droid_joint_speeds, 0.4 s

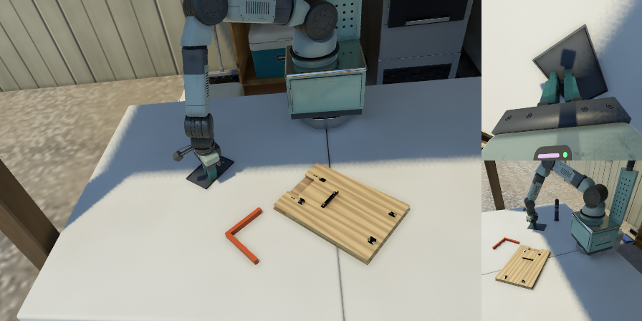R joints 60 62 19 100 -54 30 -129, 314 -392 777, -10 -8 -99, -79 -60 12, 15. Camera 1205 -51 1654, -72 -19 -67, -10 98 -16

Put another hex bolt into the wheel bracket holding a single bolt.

[-0.01, 0.00, -0.01, 0.00, 0.00, 0.00, 0.01, 0.88]
